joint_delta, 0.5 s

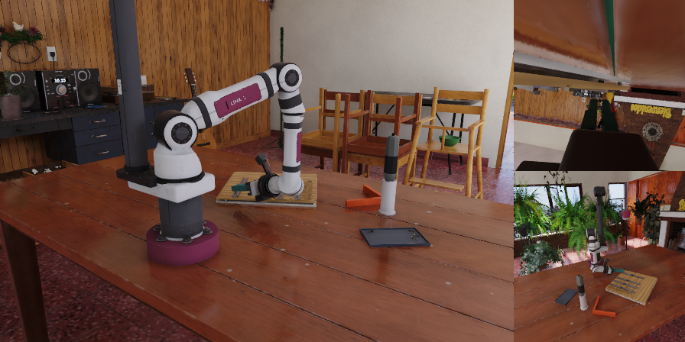R joints 23 64 117 52 88 -27, 324 111 47, 17 95 -28, -98 18 0, 6. Camera -596 -710 457, 75 60 -28, 63 -78 -1

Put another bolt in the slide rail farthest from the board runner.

R502512491500499498494
